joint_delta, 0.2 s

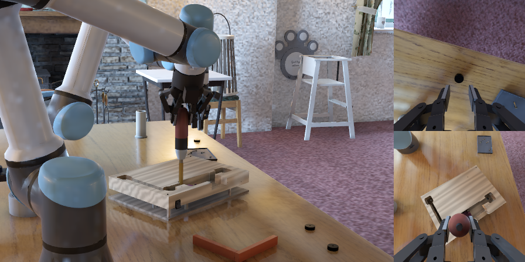R joints 17 -14 126 122 64 -66, 373 -73 237, 3 47 -88, 100 -7 0, 33. L joints -28 23 104 128 90 -13, 633 573 72, -1 -1 -100, 26 -97 0, 35. Camera -56 -1439 525, 32 92 -22, 95 -32 2

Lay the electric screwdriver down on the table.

R502496494491502501490
